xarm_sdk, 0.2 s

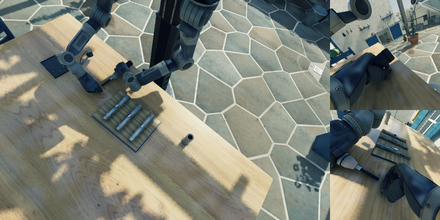R 406 -78 -5, -23 5 -97, 13 99 2, 0, tips 18 39 105, 20 52 107, 7 45 63, -10 43 56, -22 42 51. L 197 -85 -11, -31 -39 -87, 11 89 -44, 0, tips 36 -65 102, 20 -35 71, 5 -34 71, -9 -30 68, -21 -29 66. Base. Camera 664 455 907, -42 -16 -89, -63 76 17
right.set_servo_cartesian([406.0, -78.5, -5.1, 178.8, -13.7, 172.8])
right.set_gripper_position(0)
right.move_thumb(17.8, 39.5, 105.5)
right.move_index(19.6, 51.9, 107.4)
right.move_middle(6.5, 44.7, 63.0)
right.move_ring(-10.3, 43.2, 55.8)
right.move_little(-22.0, 41.7, 50.7)
left.set_servo_cartesian([197.1, -85.2, -11.3, -153.2, -13.8, 166.1])
left.set_gripper_position(0)
left.move_thumb(35.7, -64.7, 102.1)
left.move_index(19.5, -35.2, 71.4)
left.move_middle(5.2, -33.9, 71.2)
left.move_ring(-9.0, -30.0, 67.6)
left.move_little(-21.0, -29.4, 66.4)
base.move(0.0, 0.0, 0.0)

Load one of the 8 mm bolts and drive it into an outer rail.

right.set_servo_cartesian([405.6, -78.4, -6.4, 178.8, -13.8, 172.7])
right.move_thumb(18.5, 45.4, 102.7)
right.move_index(20.1, 47.3, 105.1)
right.move_middle(6.6, 44.5, 63.1)
right.move_ring(-10.4, 43.5, 55.6)
right.move_little(-21.7, 41.6, 50.7)
left.set_servo_cartesian([198.8, -85.7, -11.0, -152.9, -14.9, 166.2])
left.move_thumb(33.3, -74.2, 96.8)
left.move_index(21.5, -43.2, 56.3)
left.move_middle(4.7, -42.9, 56.2)
left.move_ring(-9.8, -39.9, 49.4)
left.move_little(-22.1, -40.5, 43.7)
